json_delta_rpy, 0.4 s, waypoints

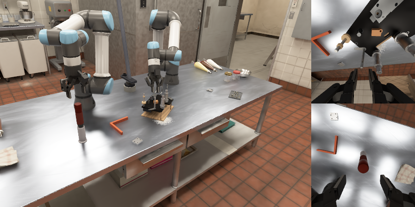R 446 -589 299, -1 0 -100, 26 -97 0, 76. L 462 -97 206, 41 -21 -89, 28 95 -9, 26. Camera 1461 -911 775, -68 56 -46, 62 79 4

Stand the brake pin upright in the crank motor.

{"right": {"position": {"x": 0.0, "y": -0.1, "z": 0.0}}, "left": {"position": {"x": 12.0, "y": -9.1, "z": 4.3}, "rotation": {"roll": 8.8, "pitch": 18.9, "yaw": 20.1}}}
